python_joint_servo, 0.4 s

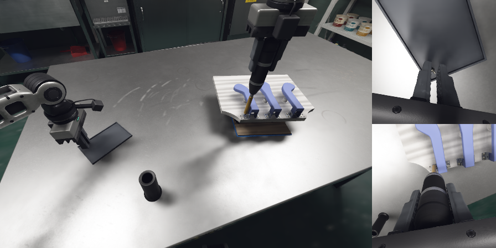R joints 107 43 -92 88 102 -100 48, 482 -218 1015, 0 0 -100, -3 -100 0, 37. L joints 61 55 -72 95 73 -87 134, 453 295 783, -1 2 -100, -99 -10 0, 10. Torso joints 349. Base. Head -4 48. Camera 119 -6 1221, 67 -5 -74, -7 -100 0
right.servo_j([1.864, 0.743, -1.600, 1.537, 1.783, -1.745, 0.841])
right.gripper.move(0.037)
left.servo_j([1.067, 0.955, -1.249, 1.661, 1.270, -1.512, 2.344])
left.gripper.move(0.010)
torso.move(0.349)
base.move(0.000, 0.000, 0.000)
head.move(-0.071, 0.838)

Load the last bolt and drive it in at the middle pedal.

right.servo_j([1.860, 0.745, -1.600, 1.542, 1.777, -1.741, 0.842])
right.gripper.move(0.027)
left.servo_j([1.056, 0.946, -1.254, 1.648, 1.259, -1.498, 2.335])
left.gripper.move(0.000)
head.move(-0.073, 0.838)
